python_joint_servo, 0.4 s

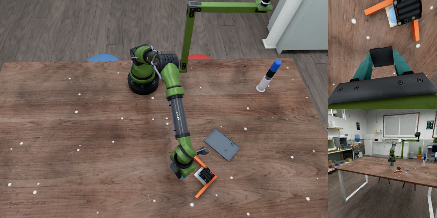R joints -26 48 -17 65 -143 -81 -89, 520 155 94, 0 0 -100, 85 52 0, 53. Camera 773 56 1013, -51 4 -86, 4 100 2
arm.servo_j([-0.453, 0.842, -0.300, 1.143, -2.499, -1.409, -1.558])
arm.gripper.move(0.053)

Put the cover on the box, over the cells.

arm.servo_j([-0.515, 1.019, -0.235, 0.741, -2.420, -1.679, -1.379])
arm.gripper.move(0.048)
